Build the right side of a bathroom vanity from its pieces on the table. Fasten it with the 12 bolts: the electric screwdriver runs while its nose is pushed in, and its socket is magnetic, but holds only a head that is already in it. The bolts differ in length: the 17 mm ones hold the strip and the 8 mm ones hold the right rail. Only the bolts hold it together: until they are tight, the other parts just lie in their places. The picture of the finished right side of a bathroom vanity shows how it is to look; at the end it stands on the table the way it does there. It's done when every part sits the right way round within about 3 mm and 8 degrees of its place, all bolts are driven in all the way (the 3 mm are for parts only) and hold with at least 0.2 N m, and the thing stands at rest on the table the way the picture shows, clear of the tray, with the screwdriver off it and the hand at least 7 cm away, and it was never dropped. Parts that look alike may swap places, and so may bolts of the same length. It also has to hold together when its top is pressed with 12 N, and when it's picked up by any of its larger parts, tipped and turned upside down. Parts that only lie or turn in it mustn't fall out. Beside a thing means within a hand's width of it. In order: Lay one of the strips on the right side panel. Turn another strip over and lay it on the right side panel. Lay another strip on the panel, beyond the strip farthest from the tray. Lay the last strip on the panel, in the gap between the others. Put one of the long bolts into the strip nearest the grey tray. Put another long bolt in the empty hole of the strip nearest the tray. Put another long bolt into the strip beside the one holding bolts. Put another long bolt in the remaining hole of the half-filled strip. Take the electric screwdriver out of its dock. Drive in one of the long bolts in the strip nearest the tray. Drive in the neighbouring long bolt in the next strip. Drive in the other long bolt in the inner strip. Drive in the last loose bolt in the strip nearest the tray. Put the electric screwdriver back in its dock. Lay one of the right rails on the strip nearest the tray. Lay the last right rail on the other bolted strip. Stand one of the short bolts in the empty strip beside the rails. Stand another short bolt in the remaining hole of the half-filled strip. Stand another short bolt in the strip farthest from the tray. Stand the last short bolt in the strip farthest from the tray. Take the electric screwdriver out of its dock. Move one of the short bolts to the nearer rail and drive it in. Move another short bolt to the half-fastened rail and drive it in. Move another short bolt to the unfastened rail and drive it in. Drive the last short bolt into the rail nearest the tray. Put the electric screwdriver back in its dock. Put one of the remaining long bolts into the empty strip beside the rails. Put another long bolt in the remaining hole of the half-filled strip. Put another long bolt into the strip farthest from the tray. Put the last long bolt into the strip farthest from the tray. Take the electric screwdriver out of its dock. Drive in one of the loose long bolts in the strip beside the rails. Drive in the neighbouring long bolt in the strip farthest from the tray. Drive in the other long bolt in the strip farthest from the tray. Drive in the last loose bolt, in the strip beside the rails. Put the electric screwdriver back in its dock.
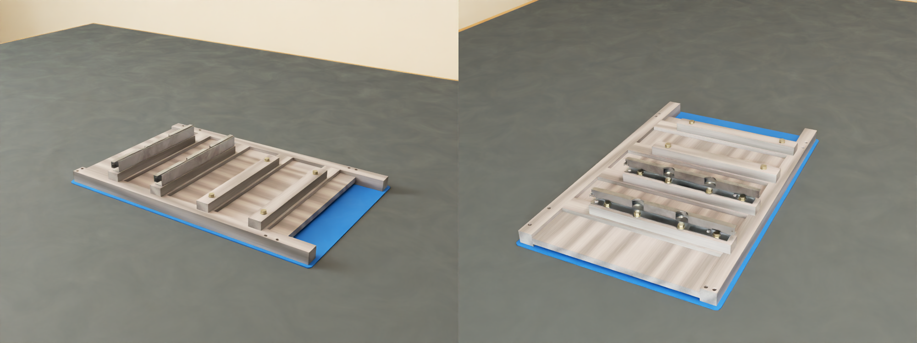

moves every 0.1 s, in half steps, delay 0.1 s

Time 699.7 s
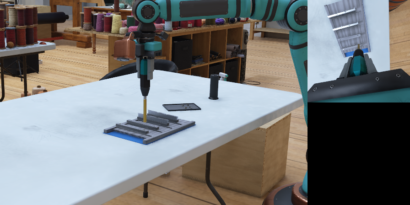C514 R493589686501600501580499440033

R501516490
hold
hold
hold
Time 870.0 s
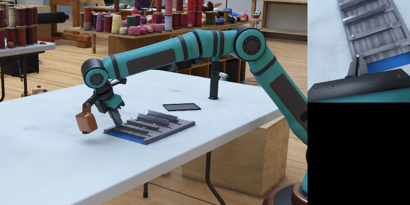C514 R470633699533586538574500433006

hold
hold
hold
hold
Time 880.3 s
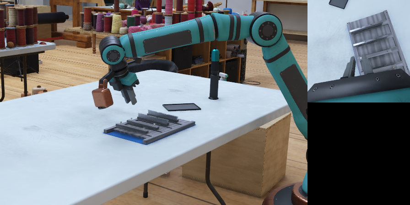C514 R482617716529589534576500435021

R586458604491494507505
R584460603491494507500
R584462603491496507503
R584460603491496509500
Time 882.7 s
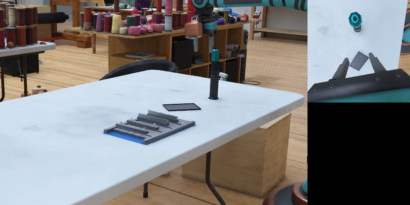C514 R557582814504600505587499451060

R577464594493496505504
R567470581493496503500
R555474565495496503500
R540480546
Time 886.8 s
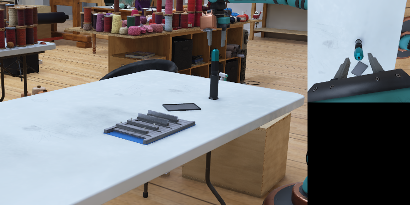C514 R572579833503600502587499450054

R498570498505504497500
R502572500
R502568500
R504564503500500500497
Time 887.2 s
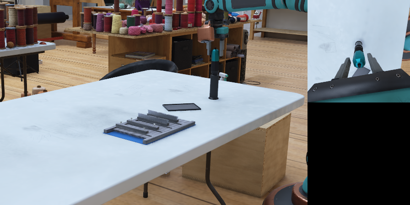C514 R572591833505600505586498448051

R504552501
R502538500
R502522498
hold
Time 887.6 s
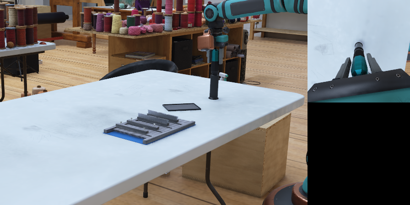C514 R572599833505600504586498448048

hold
hold
R500498498500500500460
R500498498500500500460
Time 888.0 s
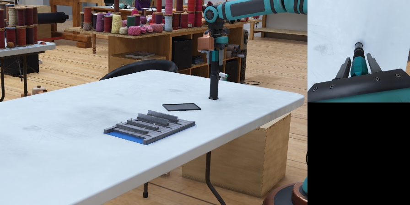C514 R572600833505600504586498448048

R500498498500500500460
R500498498500500502490
R500498498500500502490
R500498498502500502490
hold
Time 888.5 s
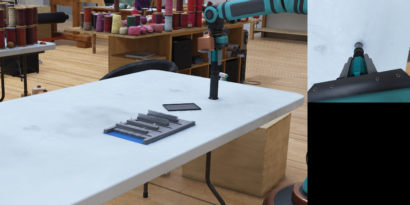C514 R572600833505600504586498448033

hold
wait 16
R500496498
R500484498
R500468498
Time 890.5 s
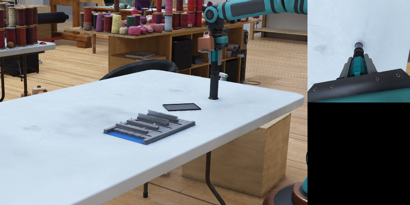C514 R572600833505600505586498448033

R500442498
R502418498
R500402498
R500396498
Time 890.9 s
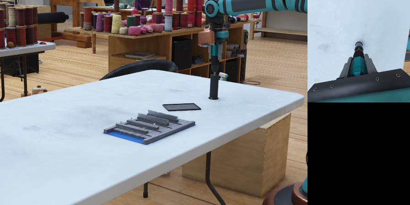C514 R572592833504600505586499448033

R500392498
R499392496
R488398482
R475412464500502500500
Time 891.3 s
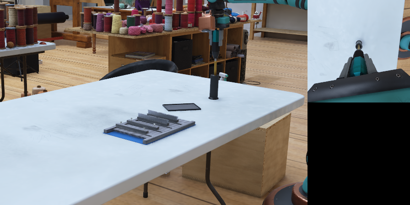C514 R572575833504600505586499448033

R453442436
R434472411498502500500
R422494396498502500500
R415504388498502502500
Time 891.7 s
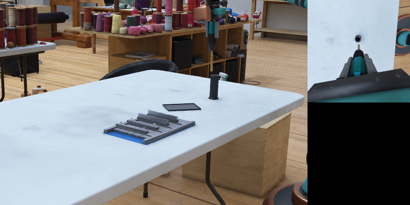C514 R565567823505600504585498448033

R416508387
R414508384497502504500
R414510384
R414510384498504502500
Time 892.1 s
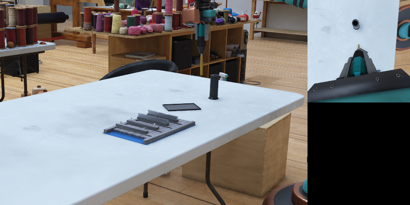C514 R551569806504600504584499447033

R416510387
R416508387498504502500
R416508387
R413508388497502504500
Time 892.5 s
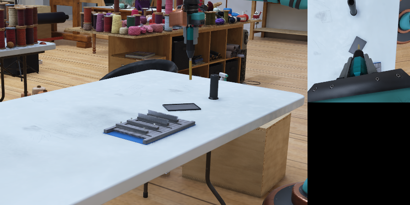C514 R538571788504600503583498445033

R413508388
R413508388498502502500
R416508387498502502500
R416508387498502502500
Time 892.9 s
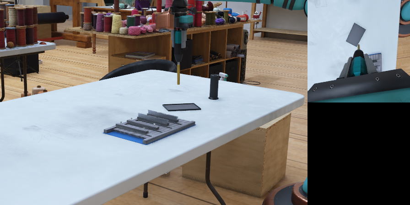C514 R525573771504600503583499444033

R416508387497502504500
R416510387
R416510387498502502500
R416510387498504502500
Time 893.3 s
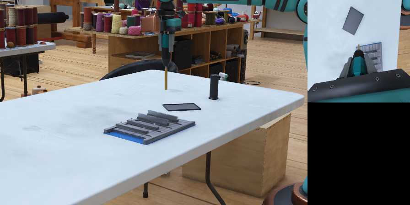C514 R511574753503600502582499443033

R416508387
R418508387
R419506389497502504500
R419508389
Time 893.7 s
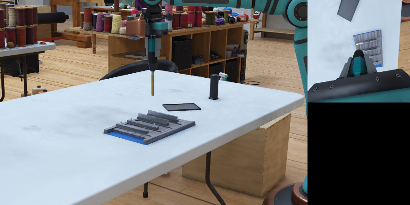C514 R498576735503600502581499442033

R417508389497502504500
R417510391498502502500
R427522404498502502500
R443536423498502502500
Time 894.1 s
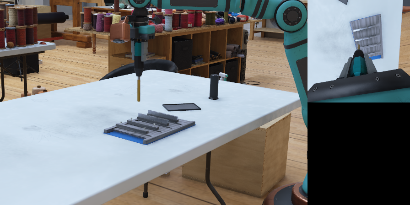C514 R485578718502600501581499441033

R465548450
R483548475
R495542491
R500528498
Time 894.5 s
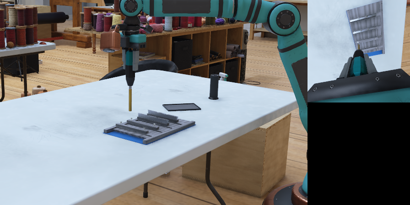C514 R479586710501600500580499440033

R502514500
hold
hold
hold
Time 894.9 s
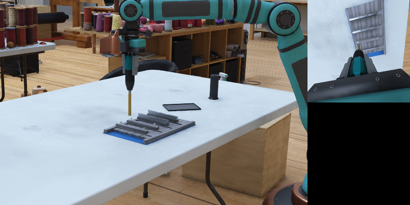C514 R479589710501600500580499440033

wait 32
R505496505
R507498509
R510500514
R512502516
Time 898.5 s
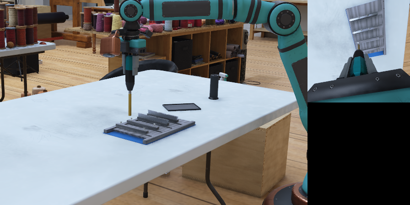C514 R479590711501600500580499440033

R512504514
R508506511
hold
hold
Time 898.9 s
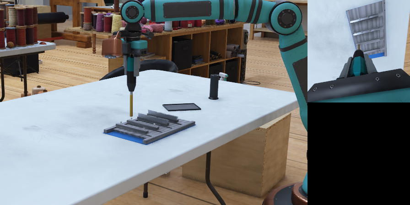C514 R480591713501600500580499440033

hold
R504496501
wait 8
R504496501
R504500501
R504502501
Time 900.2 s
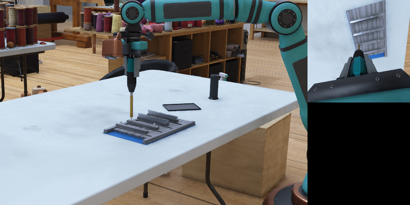C514 R481592713501600500580499440033

R502504502
R502502502
R502502500
hold
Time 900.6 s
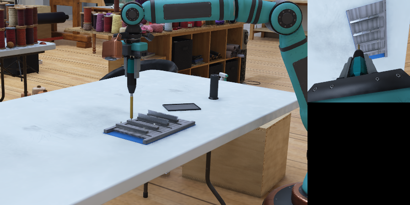C514 R481593713501600500580499440033

hold
hold
R500502500
hold
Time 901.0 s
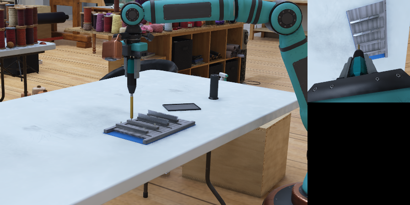C514 R481593713501600501580500440033

R502502498
hold
R502502498
hold
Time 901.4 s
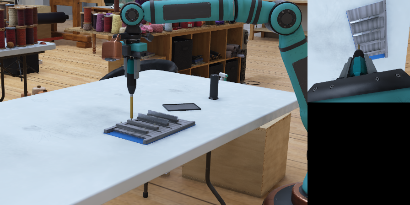C514 R481593713501600501580500440033

R500502498
hold
hold
hold
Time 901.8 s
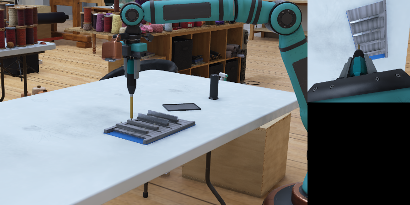C514 R481593713501600501580499440033

hold
R502502500
hold
hold
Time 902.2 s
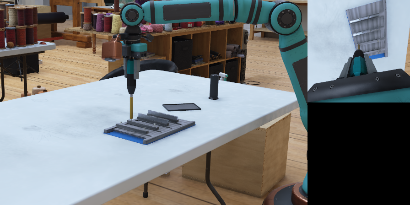C514 R480594713501600500580499440033

hold
hold
R502502500
hold
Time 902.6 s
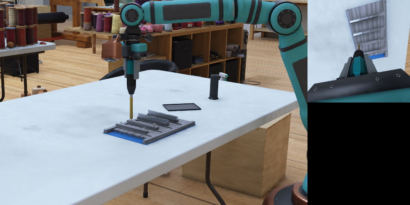C514 R480594713501600500580499440033

hold
R504502501
hold
hold
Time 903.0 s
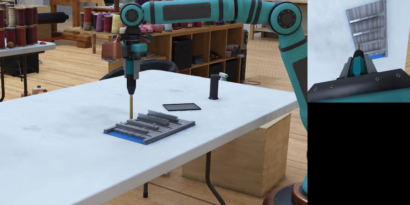C514 R480594713501600500580499440033

R502502500
hold
hold
hold
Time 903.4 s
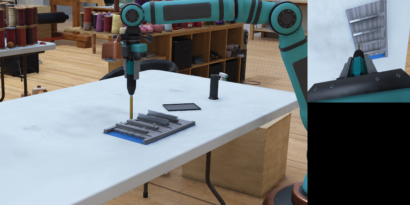C514 R480594713501600500580499440033

R504502501
hold
hold
R502502500
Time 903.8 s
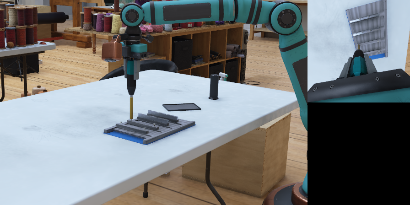C514 R480594713501600500580499440033

hold
R502502500
hold
hold
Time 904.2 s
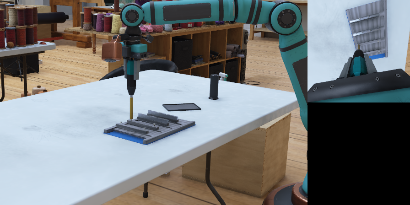C514 R480594713501600500580499440033

R502502500
R502504500
hold
hold
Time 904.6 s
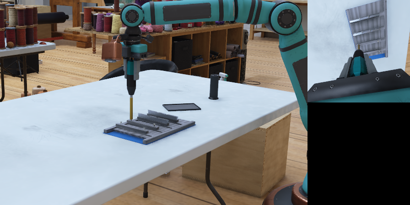C514 R480594713501600500580499440033

hold
hold
hold
hold
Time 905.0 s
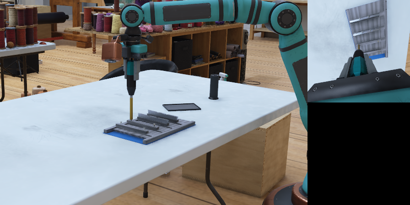C514 R480595713501600500580499440033

R502502500
hold
R502504500
hold
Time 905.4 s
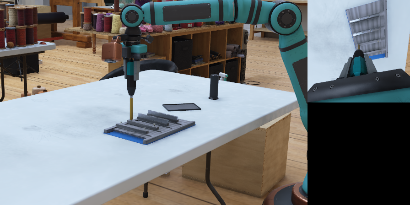C514 R480595713501600500580499440033

hold
R504502501
hold
R504502501
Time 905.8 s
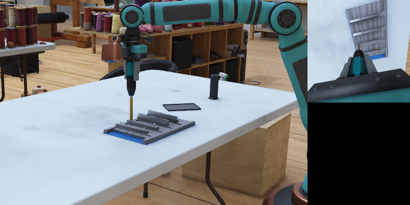C514 R480595713501600500580499440033

hold
R502504500
hold
hold
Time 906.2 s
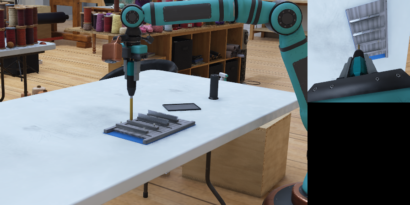C514 R480595713501600500580499440033

hold
hold
hold
R502504500
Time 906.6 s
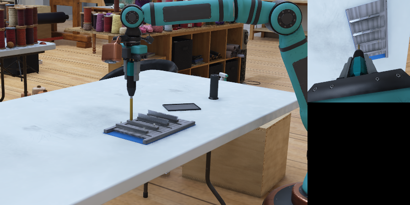C514 R480595713501600500580499440033

hold
hold
hold
hold
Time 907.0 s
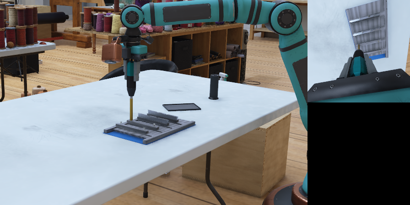C514 R480595713501600500580499440033

hold
hold
hold
hold
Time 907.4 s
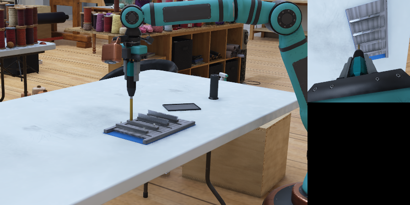C514 R480596713501600500580499440033

hold
R502494500
hold
hold
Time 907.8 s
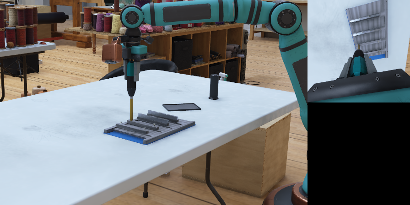C514 R480595713501600500581499441034

hold
hold
hold
hold
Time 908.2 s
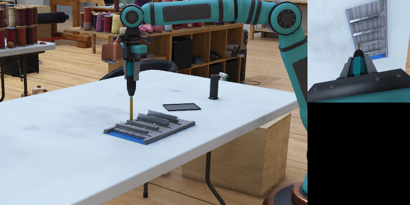C514 R480595713501600500580499440034

hold
hold
hold
hold
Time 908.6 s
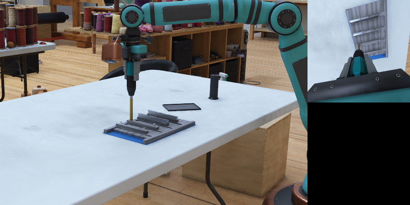C514 R480595713501600500580499440034

hold
hold
hold
hold
